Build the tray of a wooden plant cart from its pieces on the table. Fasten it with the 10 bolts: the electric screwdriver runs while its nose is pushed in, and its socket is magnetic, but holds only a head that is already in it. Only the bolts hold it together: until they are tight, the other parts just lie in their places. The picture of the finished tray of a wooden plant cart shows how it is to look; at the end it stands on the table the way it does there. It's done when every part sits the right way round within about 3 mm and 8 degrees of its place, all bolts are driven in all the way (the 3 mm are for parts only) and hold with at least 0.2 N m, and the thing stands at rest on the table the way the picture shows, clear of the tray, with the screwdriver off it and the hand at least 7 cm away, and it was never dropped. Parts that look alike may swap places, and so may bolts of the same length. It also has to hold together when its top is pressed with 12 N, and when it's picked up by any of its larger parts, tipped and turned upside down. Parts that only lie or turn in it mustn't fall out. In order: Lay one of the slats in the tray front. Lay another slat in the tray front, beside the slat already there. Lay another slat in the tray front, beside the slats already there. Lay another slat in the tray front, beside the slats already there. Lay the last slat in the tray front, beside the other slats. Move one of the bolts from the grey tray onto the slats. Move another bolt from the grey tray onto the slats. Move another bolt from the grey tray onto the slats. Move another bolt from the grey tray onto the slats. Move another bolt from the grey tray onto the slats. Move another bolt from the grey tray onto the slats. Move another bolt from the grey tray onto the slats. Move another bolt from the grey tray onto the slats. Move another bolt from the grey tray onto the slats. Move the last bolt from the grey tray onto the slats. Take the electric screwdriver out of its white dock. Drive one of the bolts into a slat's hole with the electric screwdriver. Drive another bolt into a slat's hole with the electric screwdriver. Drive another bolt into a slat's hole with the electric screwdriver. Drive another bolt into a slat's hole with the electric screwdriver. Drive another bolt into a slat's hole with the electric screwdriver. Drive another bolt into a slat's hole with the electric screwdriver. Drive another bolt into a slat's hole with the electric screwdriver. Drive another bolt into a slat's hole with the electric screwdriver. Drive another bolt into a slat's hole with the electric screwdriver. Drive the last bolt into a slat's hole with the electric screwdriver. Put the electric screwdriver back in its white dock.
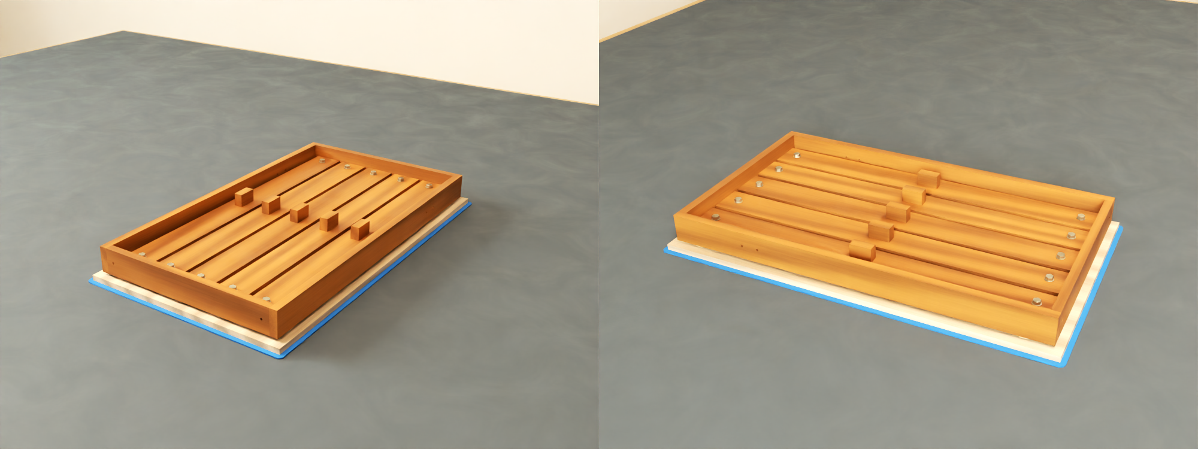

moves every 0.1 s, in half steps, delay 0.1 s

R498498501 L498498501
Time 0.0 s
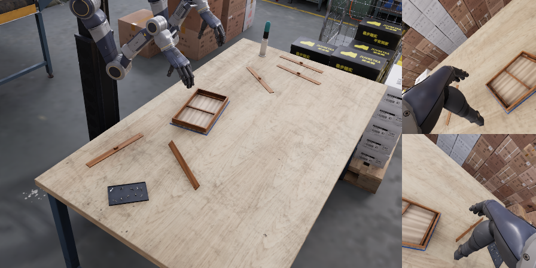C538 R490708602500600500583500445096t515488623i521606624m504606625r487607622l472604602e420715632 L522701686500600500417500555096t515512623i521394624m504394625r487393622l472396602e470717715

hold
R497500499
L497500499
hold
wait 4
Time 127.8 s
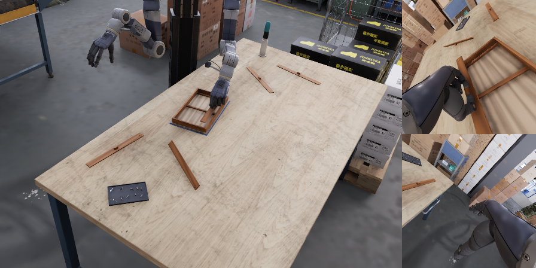C538 R399724655487597479451476416096t515488623i521606624m504606625r487607622l472604602e451736728 L533766638498600495539505592005t518468606i518438607m506456566r490458559l478459554e551735738

L499510506498498501500i501503498
L499516506497500502500
L500518504
L502516503
L501514502i500503499
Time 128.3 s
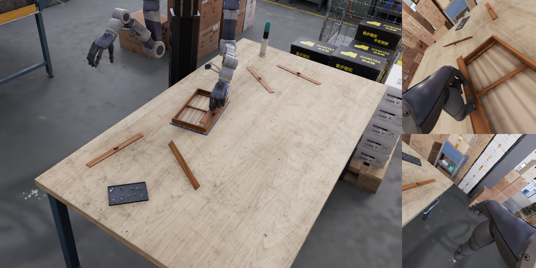C538 R399723655487597479451476416096t515488623i521606624m504606625r487607622l472604602e451736728 L532769638497600494539507592005t518468606i518438607m506456566r490458559l478459554e551735740

L500512504
L500512504
L500510504
L502508503502500499500
L501508502504500500500
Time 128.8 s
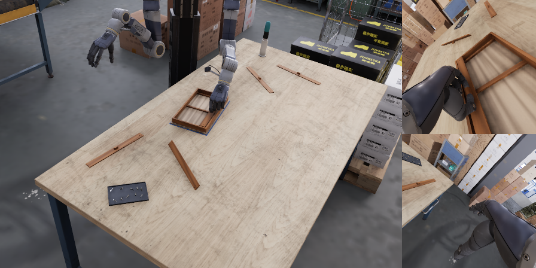C538 R399724655487597479451476416096t515488623i521606624m504606625r487607622l472604602e451736728 L532773639497600494539506592005t518467606i518438608m506456566r490458559l478459554e551735741

L501508502504500500500
L500506500503500498500
L500504500505500497500
L500502500i501504498
L503500501
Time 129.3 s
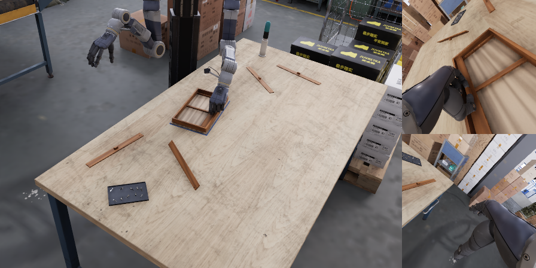C538 R399723655487597479451476416096t515488623i521606624m504606625r487607622l472604602e451736728 L532775639499600499539501592005t518467606i518438607m506456566r490458559l478459554e551735739

L503500501
L504500500
hold
hold
hold
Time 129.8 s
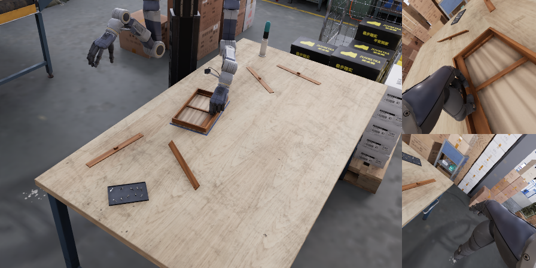C538 R399724655487597479451476416096t515488623i521606624m504606625r487607622l472604602e451736728 L533775638499600499539502592005t518467606i518438607m506456566r490458559l478459554e551735738

L499500503
hold
L498500504
L496500505
hold
hold
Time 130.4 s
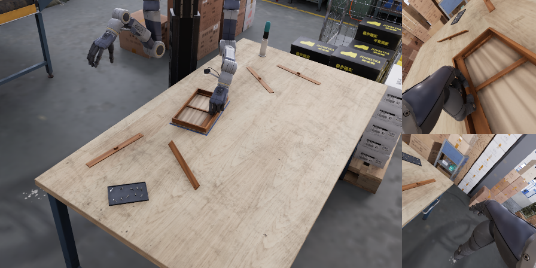C538 R399724655487597479451476416096t515488623i521606624m504606625r487607622l472604602e451736728 L532775639499600499539502592005t518467606i518438607m506456566r490458559l478459554e551735739

hold
hold
hold
L501498502
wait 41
Lt500498500i500503499
Lt500499500i500501500
L501498502t500501500i500499500
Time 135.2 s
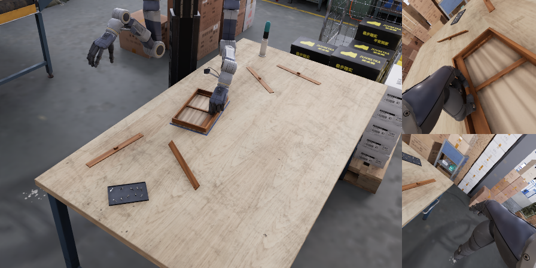C538 R399724655487597479451476416096t515488623i521606624m504606625r487607622l472604602e451736728 L532775639499600499539501592005t518467606i518438607m506456566r490458559l478459554e551735739

Lt500502500i500498500
Lt500504501i500497500
L501498502t500504500i500497499
Li500497500m500500502r500500501l500501501
Lm500500504r500500502l501502503
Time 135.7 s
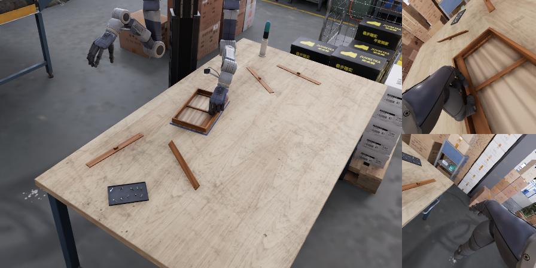C538 R399724655487597479451476416096t515488623i521606624m504606625r487607622l472604602e451736728 L532775639499600499539501592011t517471607i518435607m506456566r490458559l478459554e551735739

Lt500501500m500500506r500500503
Lm500500505r500499503l501501503
Li499500500r500500502
Lm500500502r500500502l500500502
hold
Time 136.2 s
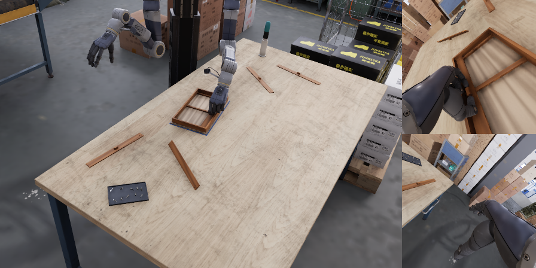C538 R399724655487597479451476416096t515488623i521606624m504606625r487607622l472604602e451736728 L533775639499600499539501592013t517473607i517433607m506457573r490458563l479461558e551735739

Lr500500502
Lr500501501l500500501
Lr500501501
Lr500501501
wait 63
L501492502
L501482502
L501470502
L499462503
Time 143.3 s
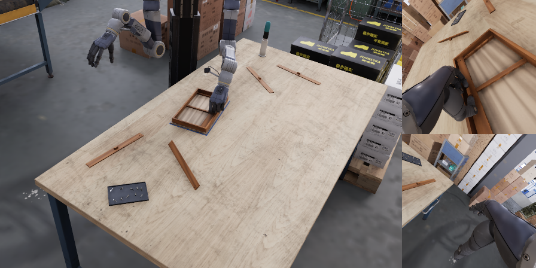C538 R399724655487597479451476416096t515488623i521606624m504606625r487607622l472604602e451736728 L533773639499600499539502592013t517473607i517433607m506457574r490460566l479461560e551735738

L499456503
L499454503
L501462502
L501472502
L501484502
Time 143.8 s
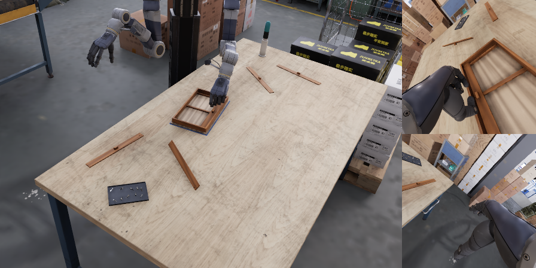C538 R399724655487597479451476416096t515488623i521606624m504606625r487607622l472604602e451736728 L532762639499600499539502592013t517473607i517433607m506457574r490460566l479461560e551734736

hold
hold
hold
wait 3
B500500502
B502498508
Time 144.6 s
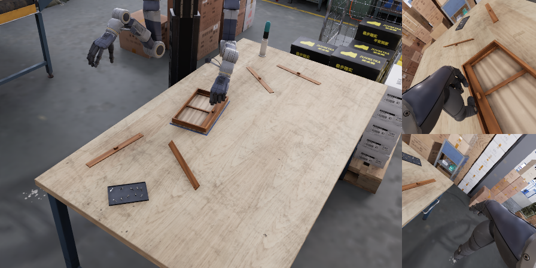C538 R399724655487597479451476416096t515488623i521606624m504606625r487607622l472604602e451736728 L533761639499600499539501592013t517473607i517433607m506457574r490460566l479461560e551734735

B504494519
B506491531
B509489541
B511486550
B513484558
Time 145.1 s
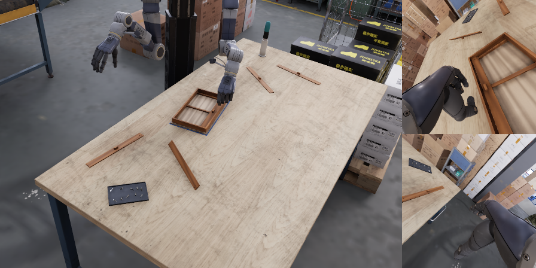C538 R407723642490597478460476412096t515488623i521606624m504606625r487607622l472604602e452736721 L542761639499600499529502596013t517473607i517433607m506457574r490460566l479461560e551734737

B514483566
B515481571
B516480575
B517480577
B517479578
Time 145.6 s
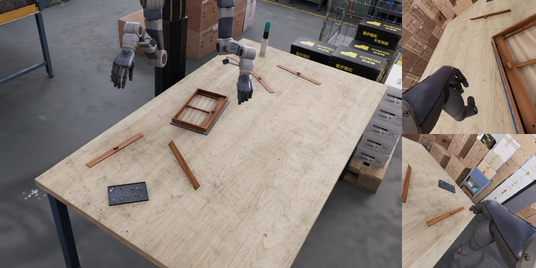C538 R435724612496597476485476404096t515488623i521606624m504606625r487607622l472604602e456736701 L565761646500600498502502600013t517473607i517433607m506457574r490460566l479461560e548734742

B517479576
B516481573
B515482568
B514483562
B512485555
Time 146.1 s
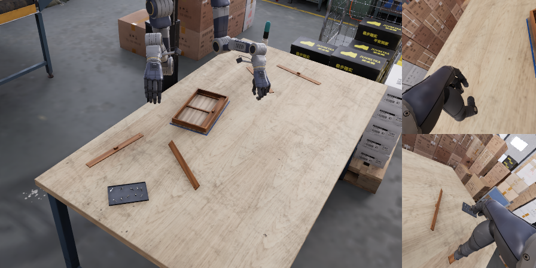C538 R471724590502597476512476404096t515488623i521606624m504606625r487607622l472604602e468736681 L587761658500600498475501597013t517473607i517433607m506457574r490460566l479461560e544734746

B510488546
L499498503 B507491536
B505493525
B503496514
hold
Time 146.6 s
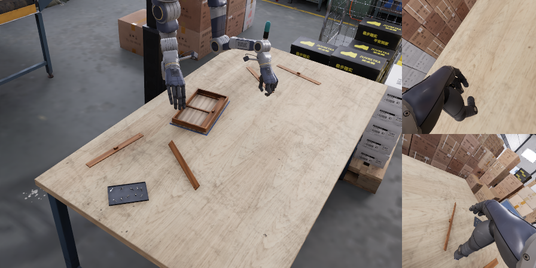C538 R491724583506597476525476406096t515488623i521606624m504606625r487607622l472604602e476736671 L597761667500600498461502592013t517473607i517433607m506457574r490460566l479461560e541734748

hold
hold
hold
hold
hold
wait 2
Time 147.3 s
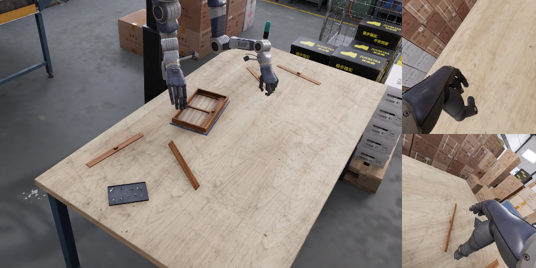C538 R492724583506597476525476406096t515488623i521606624m504606625r487607622l472604602e477736671 L597761667500600498461501592013t517473607i517433607m506457574r490460566l479461560e541734748

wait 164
Li500500501
Lt500503504i499496506
Lt500512513i497484515
Lt500526517i498470516
Lt499533513i499467509
Lt499526504i501479501
Lt498514499i501491498
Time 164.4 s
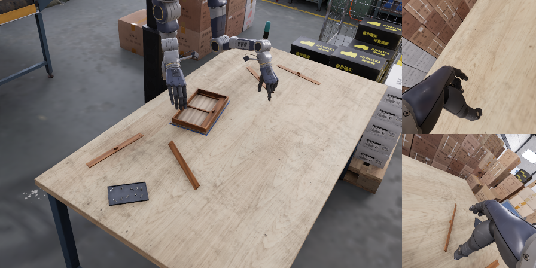C538 R492724583506597476525476406096t515488623i521606624m504606625r487607622l472604602e477736671 L597761667500600498461501592060t517502625i515399625m506457574r490460566l479461560e541734748

Lt498506499
Li500499500
hold
hold
hold
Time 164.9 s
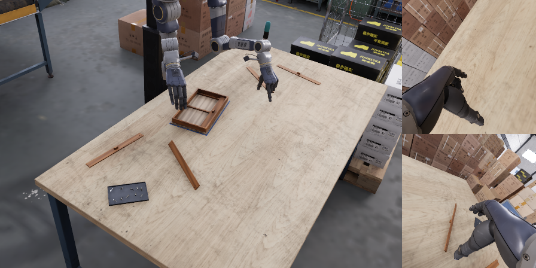C538 R492724583506597476525476406096t515488623i521606624m504606625r487607622l472604602e477736671 L597761667500600498461501592072t515512623i515394624m506457574r490460566l479461560e541734748

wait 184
Lt500495501i500501500
L500496514t500486501i500509501
L502492529t500485500i500511502
L504490552t500487496i500515496
L504488571500502500500t500490490i500514491
L505490587t501488484i500513485
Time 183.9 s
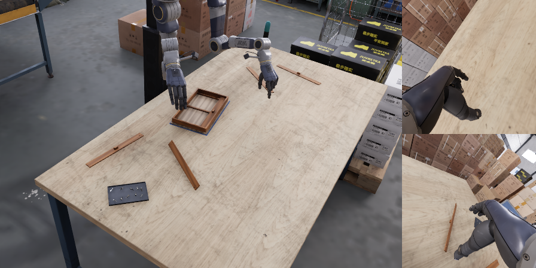C538 R492724583506597476525476406096t515488623i521606624m504606625r487607622l472604602e477736671 L598759673500600498461502592049t515496623i515407625m506457574r490460566l479461560e539735750

L505494598501502502500t501490486i501511486
L506500603t501489491i501510491
L507504604502502499500t501490497i502510497
L508510602t500496499i500502499
L508514599501502502500t500494498i501506498m500500499r500500499l500500499
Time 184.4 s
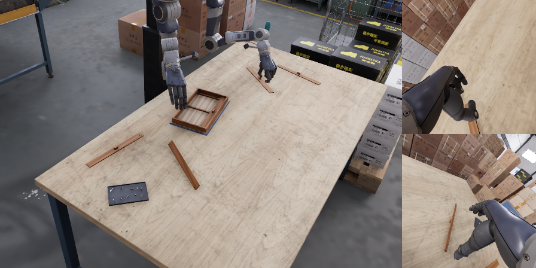C538 R492723583506597476525476406096t515488623i521606624m504606625r487607622l472604602e477736671 L600758699501600499463501593023t517479607i517427608m506457574r490460566l479461560e530737758

L508518599501502502500t501487495i502513494m500500497r500500497l501500497
L507524600t502479492i504520490
L505530589503502501500t502481493i503517492m500500497r500500497l501499497
L503532576t500508503i498492505m500500499r500500499l500500499
L505528556t499515506i497487507m500500502r500500502l500500503
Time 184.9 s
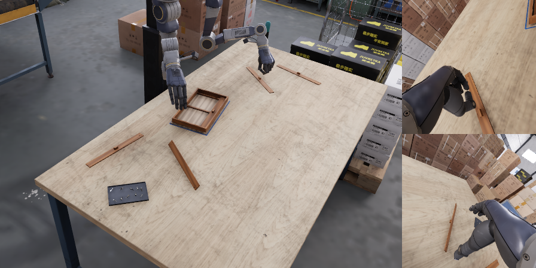C538 R492723583506597476525476406096t515488623i521606624m504606625r487607622l472604602e477736671 L602764726500600500464500593000t518459600i520446599m506457571r490460563l479461557e524737760

L503522538i497487507m500501503
L501512521m500500502
Lt500502501m500500502r500500502l500500501
hold
hold
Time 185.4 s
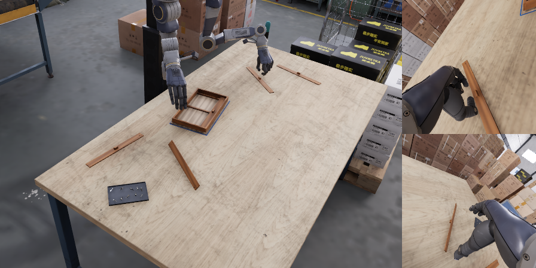C538 R492723583506597476525476406096t515488623i521606624m504606625r487607622l472604602e477736671 L603769735500600500464500593015t517474606i517432608m506457573r490460565l479461559e523737760

hold
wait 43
L498504501
L500516500
L499528498
L501534497
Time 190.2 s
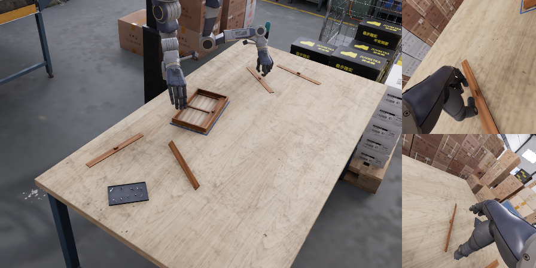C538 R492723583506597476525476406096t515488623i521606624m504606625r487607622l472604602e477736671 L603772734500600500464500593015t517474606i517432608m506457574r490460566l479461560e523737760

L499534498
L498526501
L498518501
hold
hold
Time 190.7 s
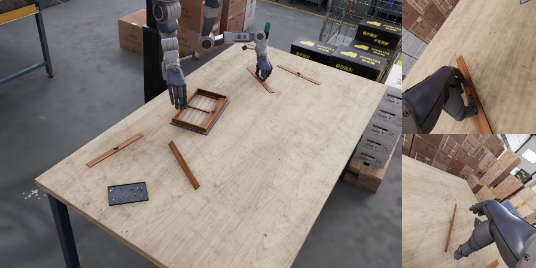C538 R492723583506597476525476406096t515488623i521606624m504606625r487607622l472604602e477736671 L603779734500600500464500593015t517474606i517432607m506457574r490460566l479461560e522736760

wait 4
Lt500499500
Lt500498500i500501500
Lt500497499i500503499m500500498r500500497l500500498
Lt500497499m500500497
Lm500500497r500500497l501500497
Lt500498500i500502500m500500497r500500497l501500497
Lm500500497r500500497
Lt500499500i500502500m500500497l500499498
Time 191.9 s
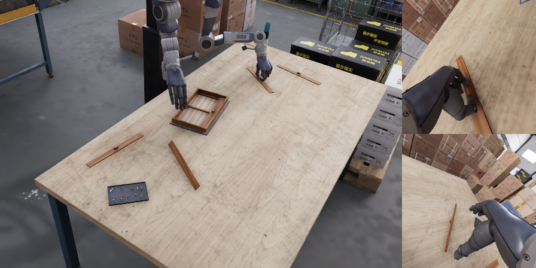C538 R492723583506597476525476406096t515488623i521606624m504606625r487607622l472604602e477736671 L603779734500600500464500593009t517470606i518435607m506457570r491460562l479461556e522736761

Lt500498500i500502500m500500497r499499498
Li500502500m500499498l500499499
Lt500498500i500502500l500499499
Lt500498499m500499499r500499499
Lt500497499i500502499
hold
hold
Li500502500
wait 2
Li501503499
hold
Lt501497499
Li500503499
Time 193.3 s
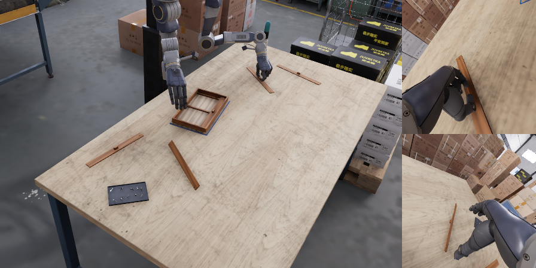C538 R492723583506597476525476406096t515488623i521606624m504606625r487607622l472604602e477736671 L603779734500600500464500593006t518468606i518438607m506456566r490458559l479459554e522736761

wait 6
L498486501
L498470501
L500452500
L499440498500502500500
L491442475500506500500
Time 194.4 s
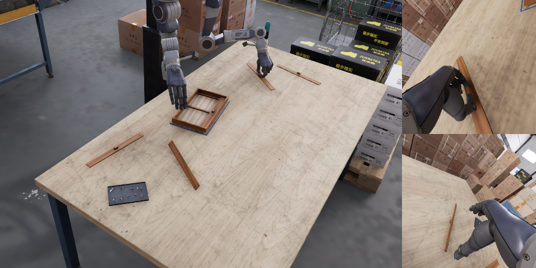C538 R492723583506597476525476406096t515488623i521606624m504606625r487607622l472604602e477736671 L603771734500600500465500594006t518468606i518438607m506456566r490458559l479459554e523736760

L485454446498510501500
L478468428497514499500
L472478423499516498500
L465484423500516500500t500498500
L462486422498516501500
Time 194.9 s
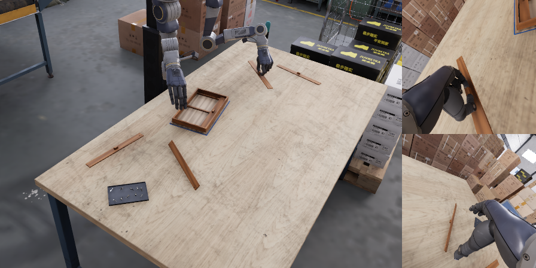C538 R492723583506597476525476406096t515488623i521606624m504606625r487607622l472604602e477736671 L598762717501600500476500597006t518468606i518438607m506456566r490458559l479459554e525737760

L459488424497516499500
L457488425497516499500t500497499
L453490426498516501500
L451492427498514501500
L449494431497514499500
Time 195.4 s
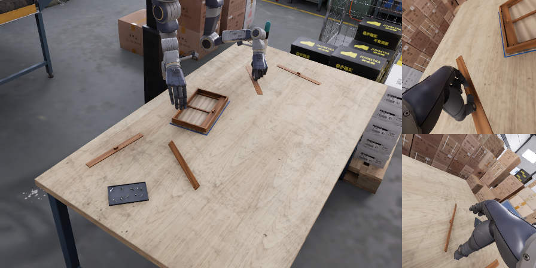C538 R492723583506597476525476406096t515488623i521606624m504606625r487607622l472604602e477736671 L586759696500600499490501600006t517468606i518439607m506456566r490458559l479459554e527737760

L447496432497514499500
L447498432497514499500
L446498433498514501500
L443498437498514501500
L442500438497514499500
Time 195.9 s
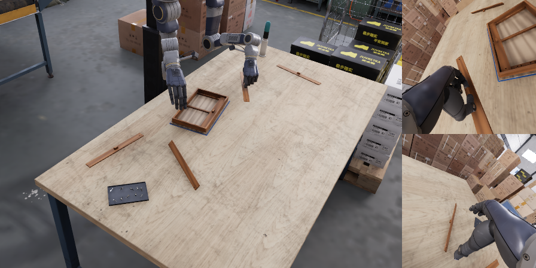C538 R492723583506597476525476406096t515488623i521606624m504606625r487607622l472604602e477736671 L572758677499600498504502600006t517468606i518439607m506456566r490458559l479459554e530737758

L438502440497514499500i501503498
L438504442498514501500
L436506444498514501500
L434508445497514499500i500503499
L432508446497516499500
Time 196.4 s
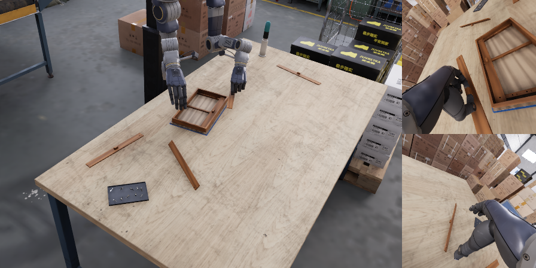C538 R492724583506597476525476406096t515488623i521606624m504606625r487607622l472604602e477736671 L554759660499600497517503598006t517468606i518439607m506456566r490458559l479459554e535736753

L432508448498516501500
L430512452498516501500
L427514456498516501500
L429514462497514499500
L435514468497514499500
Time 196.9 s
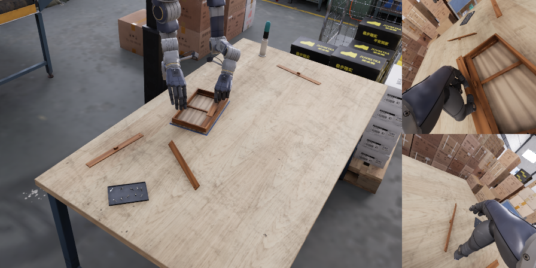C538 R492724583506597476525476406096t515488623i521606624m504606625r487607622l472604602e477736671 L535763646498600497532504595006t517468606i518439607m506456566r490458559l479459554e538734745

L448512478498512501500
L463508486498508501500
L478504495498504501500
hold
hold
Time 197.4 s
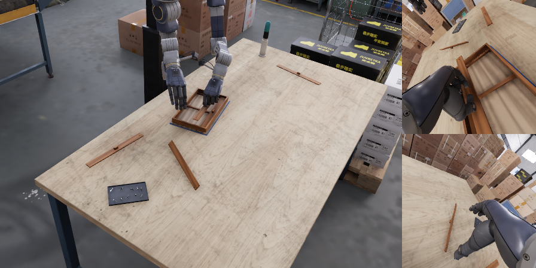C538 R492724583506597476525476406096t515488623i521606624m504606625r487607622l472604602e477736671 L525766641498600496539505592006t517468606i518439607m506456566r490458559l479459554e538733741

hold
hold
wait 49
L501504502
L502512503498498501500
L503518505
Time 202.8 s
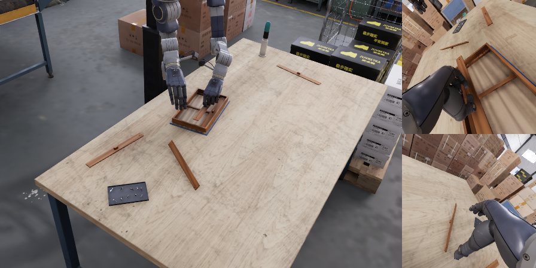C538 R492724583506597476525476406096t515488623i521606624m504606625r487607622l472604602e477736671 L525766641498600495539505592006t517468606i518439607m506456566r490458559l479459554e538733741

L500518504
L500516504
L500514504
L500512504500500500500
L500510504
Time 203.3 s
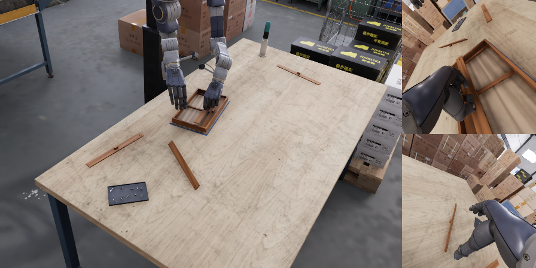C538 R492724583506597476525476406096t515488623i521606624m504606625r487607622l472604602e477736671 L525771641497600495538506592006t517468606i518439607m506456566r490458559l479459554e538734743

L500508504
L499508503502500499500
L499508503503500498500
L498506501506500498500i501504498
L500506500506500498500
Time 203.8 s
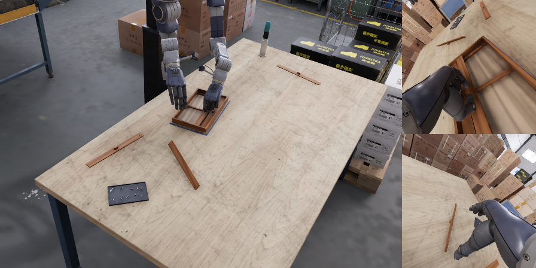C538 R492724583506597476525476406096t515488623i521606624m504606625r487607622l472604602e477736671 L525774642498600497539503592006t517468606i518438608m506456566r490458559l479459554e538734743

L500504500503500498500
hold
L499500503
L501500502
L503500501
hold
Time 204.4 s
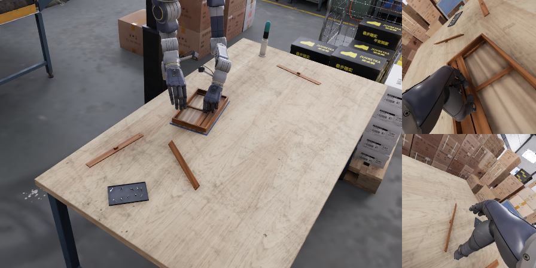C538 R492724583506597476525476406096t515488623i521606624m504606625r487607622l472604602e477736671 L525775641499600500539501592006t517468606i518439607m506456566r490458559l479459554e538733741

L503500501
hold
L501498502i500503499
L499498503t499497499
L495500503
hold
L495500503t500497499
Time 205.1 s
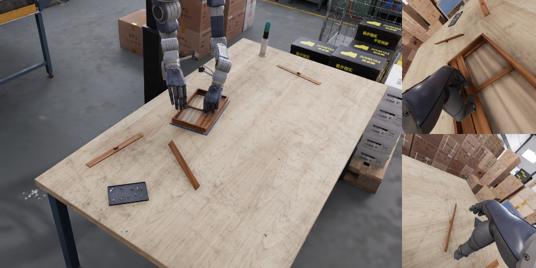C538 R492724583506597476525476406096t515488623i521606624m504606625r487607622l472604602e477736671 L526775641499600500538501592006t517468606i518439607m506456566r490458559l479459554e538733741

hold
L498500504
hold
L499500503
L501500502
Lt501497499
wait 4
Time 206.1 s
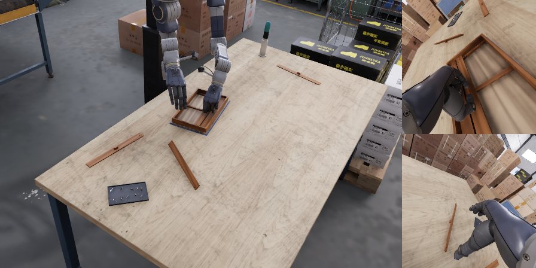C538 R492724583506597476525476406096t515488623i521606624m504606625r487607622l472604602e477736671 L525775641499600500539501592005t517467606i518439607m506456566r490458559l479459554e538733741

hold
hold
hold
hold
hold
hold
hold
hold
hold
hold
hold
hold
hold
hold
hold
hold
hold
Lt500497499
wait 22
Lt500498499i500501499
L499498503t500499500i500501500
Lt500502500i500499500
Lt500503500i500497500
Lt500505501i500495500
Lt500504500i499495500m500500503r500501502l500501502
Lt500503500m500501505r500501505l500501504
Lm500500506r500501505l500501504
Lm500500505r500500504l500501503
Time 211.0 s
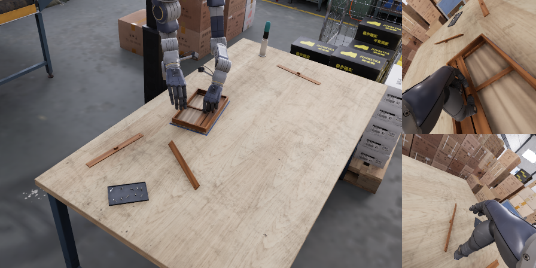C538 R492724583506597476525476406096t515488623i521606624m504606625r487607622l472604602e477736671 L525775641499600500539501592012t517472607i517434607m506456569r490459561l479460555e538733741

Lm500500503r500500503l500501502
hold
Lm500500501l500500501
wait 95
L499494503
L499484503
